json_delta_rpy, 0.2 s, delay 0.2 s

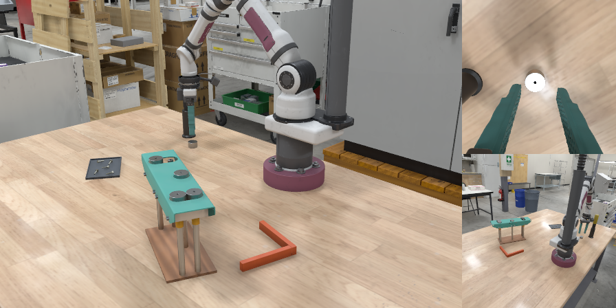R 43 -398 65, 0 2 -100, 64 77 2, 44. Camera 1021 874 600, -62 -69 -36, -74 67 -2

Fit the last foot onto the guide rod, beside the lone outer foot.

{"arm": {"position": {"x": -0.5, "y": -0.2, "z": -0.3}}}
